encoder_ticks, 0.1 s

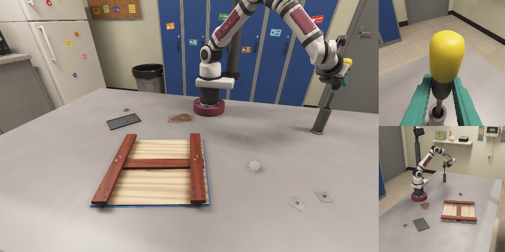R joints -55 39 92 47 79 32, 92 500 221, -66 56 -50, 65 76 1, 30. Camera 867 158 434, -81 -26 -52, -29 96 -2
1419,2489,3099,2587,2944,2409,30

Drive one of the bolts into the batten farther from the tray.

1431,2448,3088,2552,2979,2449,0
